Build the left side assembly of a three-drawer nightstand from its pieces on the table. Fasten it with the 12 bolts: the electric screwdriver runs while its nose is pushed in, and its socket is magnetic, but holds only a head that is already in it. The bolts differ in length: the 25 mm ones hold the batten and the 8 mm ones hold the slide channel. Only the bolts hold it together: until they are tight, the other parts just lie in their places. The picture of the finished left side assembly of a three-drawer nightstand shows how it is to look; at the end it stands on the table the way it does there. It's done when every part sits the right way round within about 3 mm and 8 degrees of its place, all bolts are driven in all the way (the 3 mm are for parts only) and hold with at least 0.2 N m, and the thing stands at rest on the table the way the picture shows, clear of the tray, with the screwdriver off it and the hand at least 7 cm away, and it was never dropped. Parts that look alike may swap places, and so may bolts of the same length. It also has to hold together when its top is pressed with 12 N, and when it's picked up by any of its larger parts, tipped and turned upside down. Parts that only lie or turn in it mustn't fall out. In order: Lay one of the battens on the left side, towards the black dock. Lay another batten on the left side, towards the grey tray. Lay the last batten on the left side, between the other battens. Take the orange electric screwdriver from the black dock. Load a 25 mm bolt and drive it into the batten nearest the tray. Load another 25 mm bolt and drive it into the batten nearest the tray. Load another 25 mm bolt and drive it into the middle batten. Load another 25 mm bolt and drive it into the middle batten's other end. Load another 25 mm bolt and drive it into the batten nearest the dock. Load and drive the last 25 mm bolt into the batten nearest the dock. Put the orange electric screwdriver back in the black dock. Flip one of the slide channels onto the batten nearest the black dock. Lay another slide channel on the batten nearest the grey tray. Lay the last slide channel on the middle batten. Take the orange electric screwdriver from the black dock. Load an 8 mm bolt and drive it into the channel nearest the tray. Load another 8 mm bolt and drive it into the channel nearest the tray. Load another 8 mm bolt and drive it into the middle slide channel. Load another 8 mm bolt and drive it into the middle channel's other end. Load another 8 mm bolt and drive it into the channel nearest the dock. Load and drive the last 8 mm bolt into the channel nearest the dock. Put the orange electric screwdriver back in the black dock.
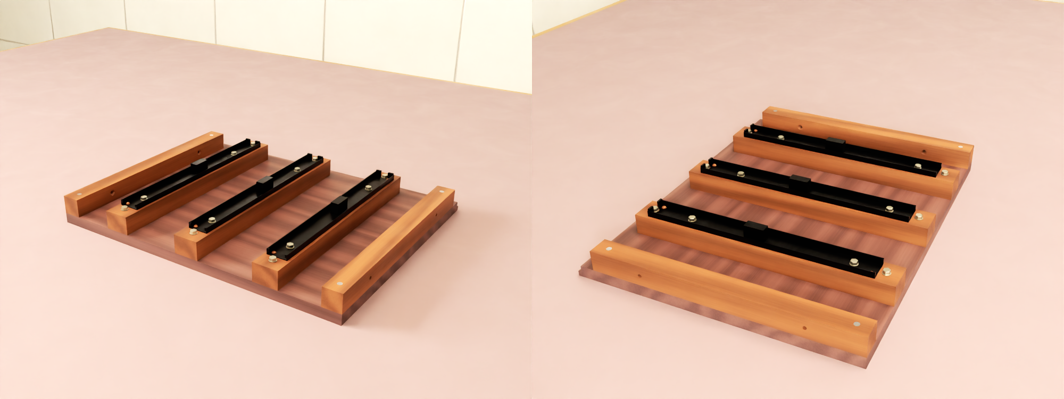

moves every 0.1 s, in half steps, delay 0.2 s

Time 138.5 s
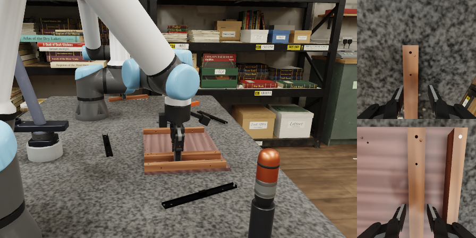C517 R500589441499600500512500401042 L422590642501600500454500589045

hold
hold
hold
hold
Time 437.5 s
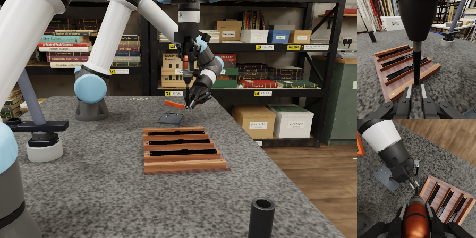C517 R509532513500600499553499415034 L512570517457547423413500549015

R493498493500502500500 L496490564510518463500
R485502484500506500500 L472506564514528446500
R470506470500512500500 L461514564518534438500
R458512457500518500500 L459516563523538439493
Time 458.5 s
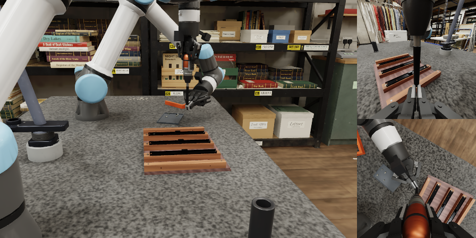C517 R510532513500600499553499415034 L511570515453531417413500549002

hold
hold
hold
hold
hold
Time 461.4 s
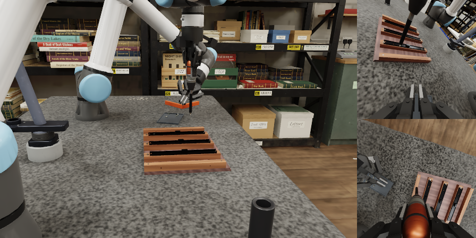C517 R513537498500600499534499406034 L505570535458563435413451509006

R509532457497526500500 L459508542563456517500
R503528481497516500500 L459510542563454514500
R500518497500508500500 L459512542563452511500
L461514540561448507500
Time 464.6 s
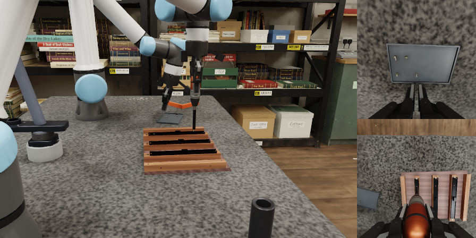C517 R515547485500600499509500400034 L485583555478598503485499401006

R500504500
R500504500
R500502500
hold
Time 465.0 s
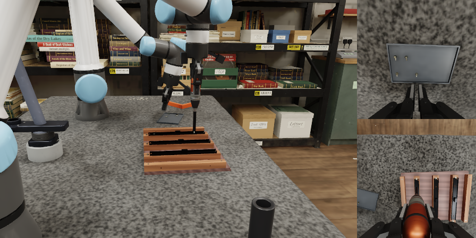C517 R516549485500600500509500400034 L485583555478598503485499401006

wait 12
R500500500
R499504499
R499508499
R499510499
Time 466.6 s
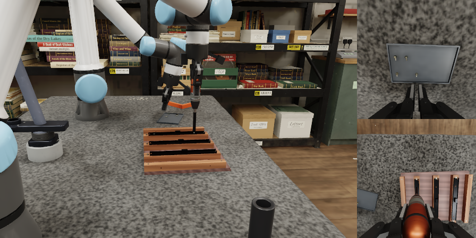C517 R516549485500600500509500400034 L485583555478598503485499401006

R499512499
hold
hold
R499508499
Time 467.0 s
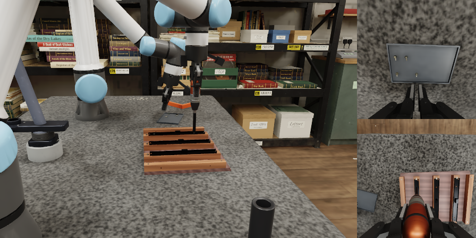C517 R515551485500600500509500400034 L485583555478598503485499401006

R499510499
hold
hold
hold
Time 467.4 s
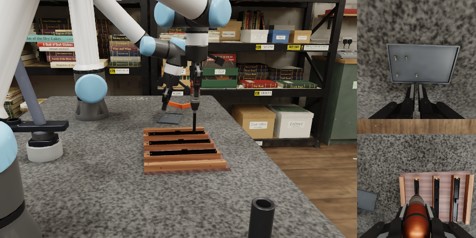C517 R515551485500600500509500400034 L485582555478598503485499401006

hold
hold
hold
R499510499
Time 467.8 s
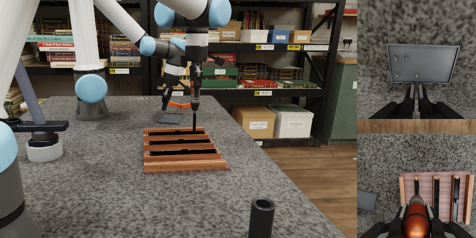C517 R515551485500600500509500400034 L485583555478598503485499401006

hold
hold
R499510499
hold
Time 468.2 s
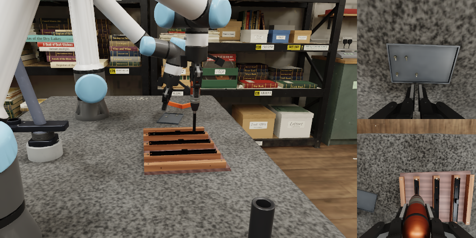C517 R515551485500600500509500400034 L485583555478598503485499401006

hold
hold
R499510499
hold
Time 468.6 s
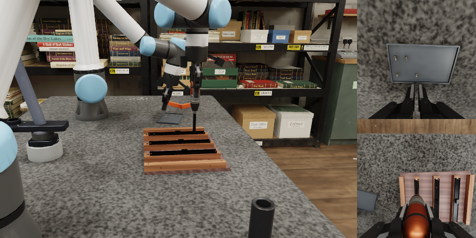C517 R515551485500600500509500400034 L485583555478598503485499401006

R499512499
hold
hold
hold
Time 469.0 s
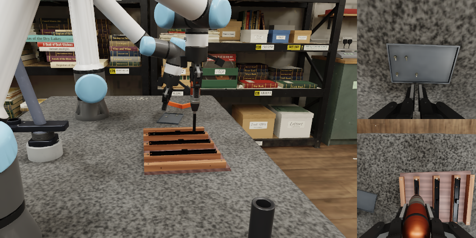C517 R515551485500600500509500400034 L485582555478598503485499401006

hold
hold
L500504500
R499512499 L500516500501502501500
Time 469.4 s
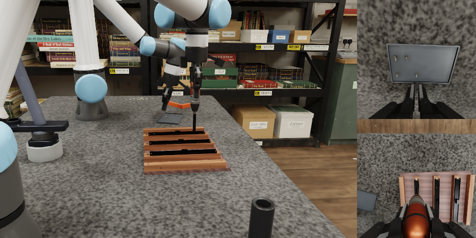C517 R515552485500600500509500400034 L485583555478598503485499401006

L500526500501504501500
L500530500501504501500
L500528500501504501500
L501520499
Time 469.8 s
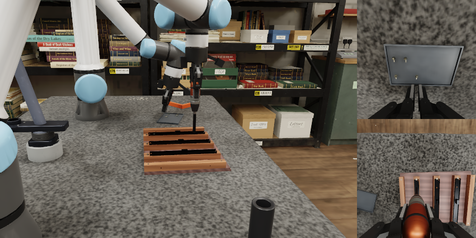C517 R515552485500600500510500401034 L486586555478597504484500401006

L500512500
L500506500
hold
hold
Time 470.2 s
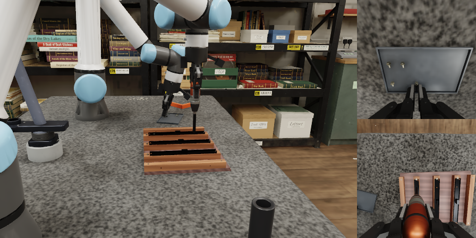C517 R515552485500600500509500400034 L486590555477597505482500402006

L500504500500500500495
hold
hold
hold
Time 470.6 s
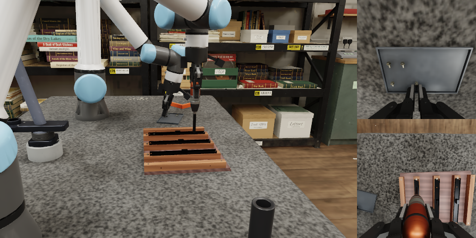C517 R515552485500600500509500400034 L486590555477597505482500402002

hold
hold
hold
hold
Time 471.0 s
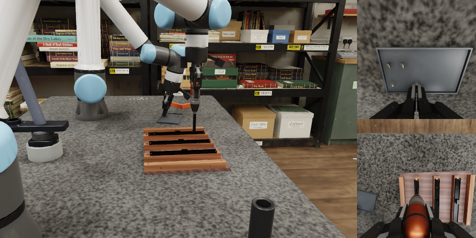C517 R515552485500600500509500400034 L486590555477597505482500402002

hold
hold
hold
hold
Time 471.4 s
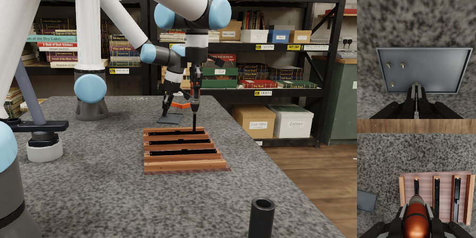C517 R515552485500600500509500400034 L486590555477597505482500402002

hold
L497502500
R500504500499496501500 L497494500
R501496501499490501500 L499484501
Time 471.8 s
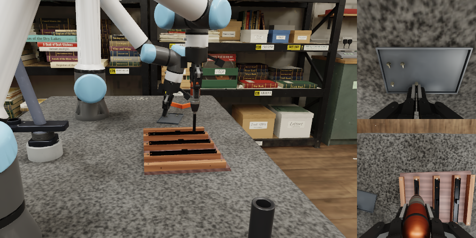C517 R515552485500600500509500400034 L486590555477597505482500402002

R499478501 L501468501
R499460501 L500456500
R500460500 L500460500
L500476500
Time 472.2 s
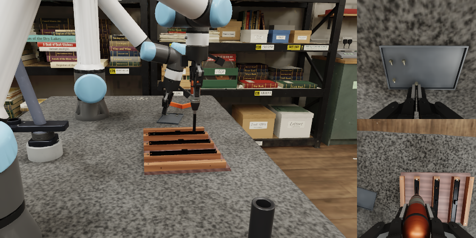C517 R515550485500600500514500401034 L486586555477597505482500402002

R500498500 L500488500
hold
hold
hold
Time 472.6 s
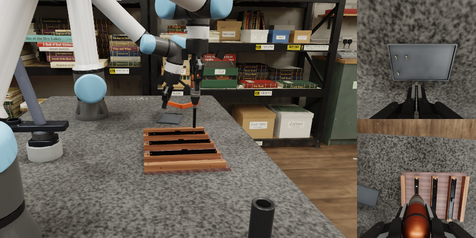C517 R515545485500600499514499401034 L485580555477597505482500402002

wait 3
R500492500 L503498497496504502500
R499482501 L507494493490512502500
R496466513 L512486487480524504500
R494452527500502500500 L519478479471536506500
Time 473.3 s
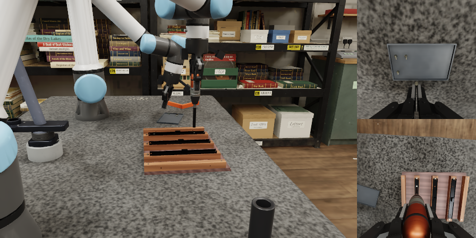C517 R515545485500600499514499401034 L486580555477597504481499402002

R491442546 L524470473459546506500
R487442561500504500500 L528466472451552504500
R484458572500504500500 L531468469448554501500
R484476574500504500500 L532472467448554498500
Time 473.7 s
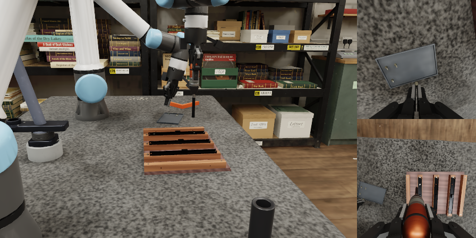C517 R514535491500600500513500401034 L489576551473596491457479412002

R485488570 L535478464444554493500
R489490557500502500500 L538484464444552490500
R492492541 L539488463441550487500
R494494527 L538490461441548484500
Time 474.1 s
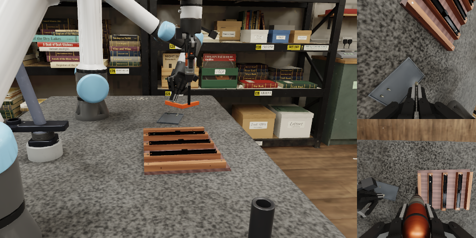C517 R511529506500600499510499401034 L496569543467589468427455450002

R498496514 L538492461440546480500
L539492463442542477500
L539492463441540473500
L539490460439538472500
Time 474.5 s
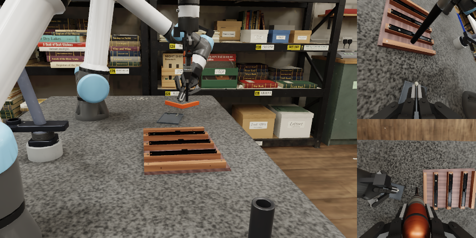C517 R509528513500600499509499400034 L505567535462575446411454500002

L535496456441534470500
L526502451445528471500
L509512449459518479500
L489522452
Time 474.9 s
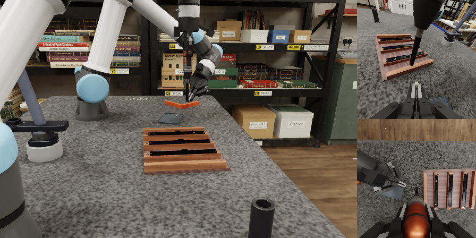C517 R509528513500600499509499400034 L513565527458557430410483541002

L481522464494500497500
L486514477
L494506489
L498502496
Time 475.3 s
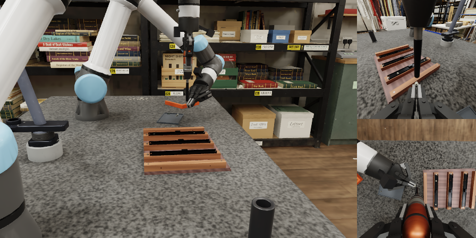C517 R509528513500600499509499400034 L513568518456548424413500549002

hold
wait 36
R500500500
R500506500
R501512499
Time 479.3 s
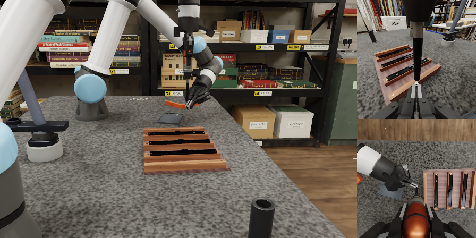C517 R509528513500600499509499400034 L511570515457548423413500549002

R501512499
R501508501 L500498500
R500506500
R500506500500496500500
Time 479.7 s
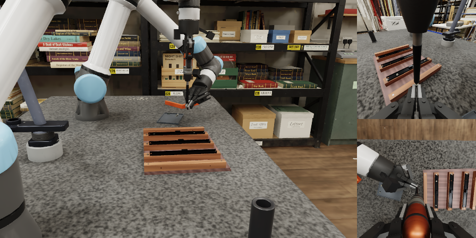C517 R510530513500600499509499400034 L511570515457548423413500549002

R500504500500482500500
R500504500500468500500
R500502500500462500500
R500502500500462500500
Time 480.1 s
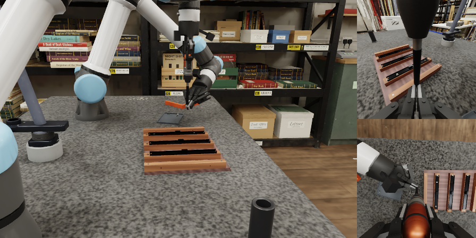C517 R510531513500600499515499401034 L511570515457548424413500549002

R500502500500462500500
R500502500500462500500
R500502500500462500500
R500502500500470500500
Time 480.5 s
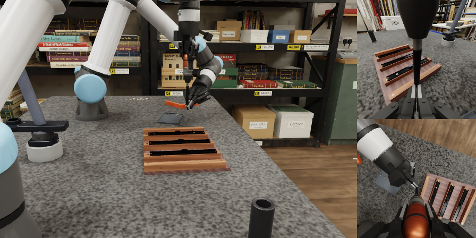C517 R510531513500600499539499408034 L511570515457548424413500549002

R500502500501496499500
R500502500501514499500
R500502500500514500500
R500502500
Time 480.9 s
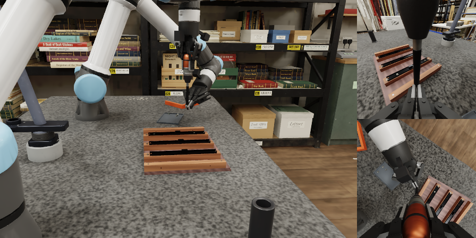C517 R509531513500600499558499419034 L512570515457548424413500549002

hold
hold
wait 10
R500500500500488500500
R500498500500472500500
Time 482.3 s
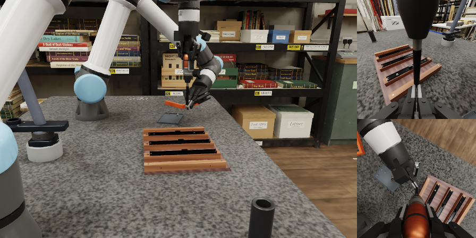C517 R509531513500600499553499415034 L511570515457548424413500549002

R500498500500464500500
R500498500500464500500
R500498500500462500500
R500498500500462500500
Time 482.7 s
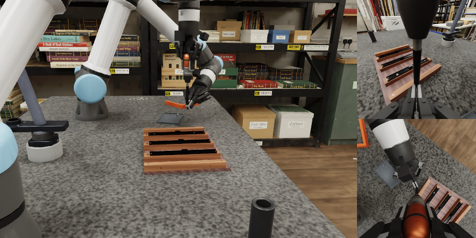C517 R509531513500600499564499423034 L512570515457548423413500549002

R500498500501462501500
R500498500501464501500
R500498500500482500500
R499498501500508500500
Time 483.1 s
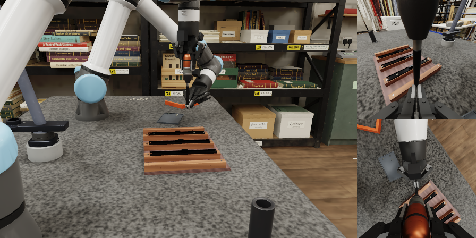C517 R509531513500600499585499447034 L512569515457548423413500549002

R500498500500516500500
hold
hold
hold
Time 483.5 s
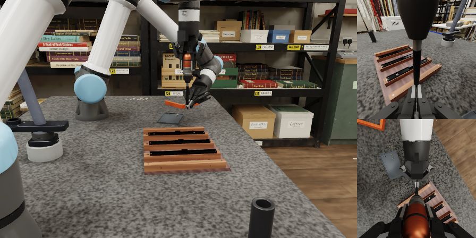C517 R509531513500600499586499449034 L512570515457548423413500549002

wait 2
R499500501
hold
R500498500
R500494500 L500500500
hold
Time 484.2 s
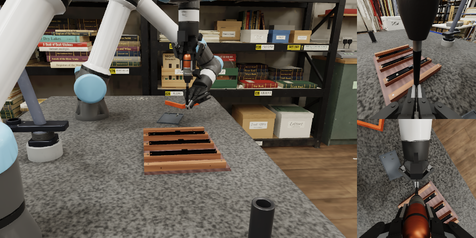C517 R509532513500600498586499449034 L511570516457548423413500549002

hold
hold
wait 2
R500500500
R501506499
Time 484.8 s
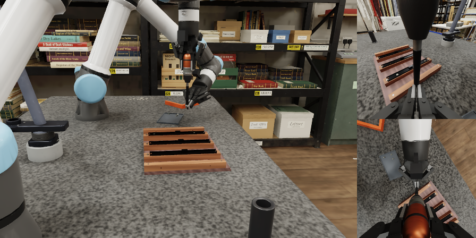C517 R509531513500600499586499449034 L511570516457548423413500549002

hold
R500502500 L500500500500500500514
L500500500500500500509
hold
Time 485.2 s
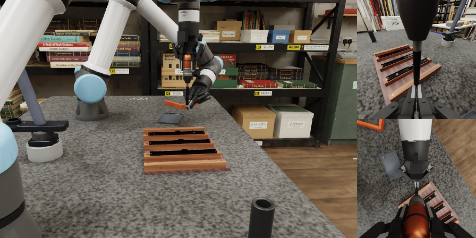C517 R509532513500600499586499449034 L511570515457548423413500549002

hold
hold
hold
hold
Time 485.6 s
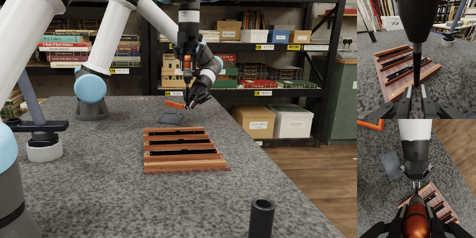C517 R509532513500600499586499449034 L511570515457548423413500549015

hold
hold
hold
hold
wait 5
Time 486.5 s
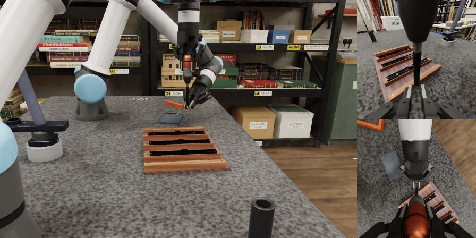C517 R509532513500600499586499449034 L511570515457548423413500549015

hold
hold
hold
hold
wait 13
